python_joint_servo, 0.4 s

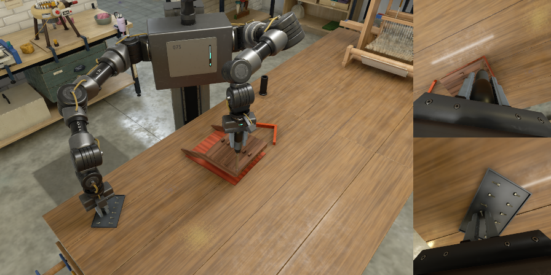R joints 87 37 -112 60 -69 10 86, 608 -430 15, 0 0 -100, -49 87 0, 14. L joints 118 9 -119 89 -67 28 -11, 554 101 226, 0 1 -100, 0 -100 -1, 35. Torso joints 680. Base. Camera 1377 -139 1008, -74 11 -66, 17 98 -3
right.servo_j([1.526, 0.650, -1.957, 1.041, -1.196, 0.169, 1.493])
right.gripper.move(0.014)
left.servo_j([2.062, 0.149, -2.070, 1.559, -1.162, 0.491, -0.185])
left.gripper.move(0.035)
torso.move(0.680)
base.move(0.000, 0.000, 0.000)

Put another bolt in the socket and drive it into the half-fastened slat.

right.gripper.move(0.004)
left.servo_j([2.065, 0.137, -2.070, 1.540, -1.165, 0.502, -0.192])
left.gripper.move(0.025)
base.move(0.000, 0.000, 0.001)
